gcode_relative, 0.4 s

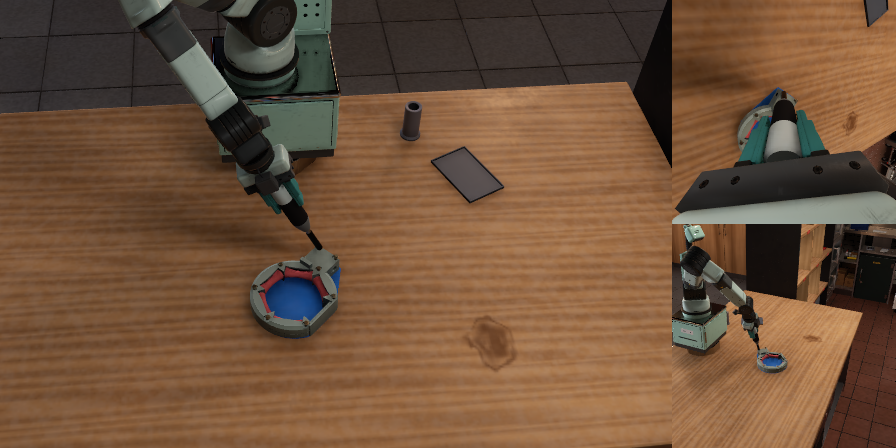R 331 -1 177, 0 41 -91, -1 91 41, 36. Camera 1486 -98 1429, -65 11 -75, 12 99 4

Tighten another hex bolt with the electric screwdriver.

G91 G1 X4.8 Y-6.1 Z18.0 A-3.1 B0.0 C0.0 S25.7
